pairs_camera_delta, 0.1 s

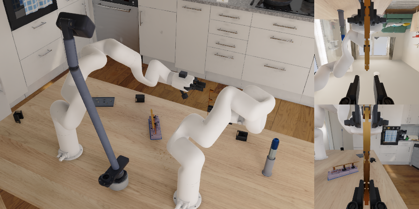R 302 27 1816, -89 -25 38, 46 -54 71, 10. L 227 -98 1769, 89 27 -36, 45 -53 71, 26. Camera 1240, 0 -80 -60

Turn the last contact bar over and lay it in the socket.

R: position x=-5 y=-1 z=+1 rotation rx=+0.4 ry=-0.4 rz=+1.1 grip=-10 | L: position x=+0 y=+0 z=+0
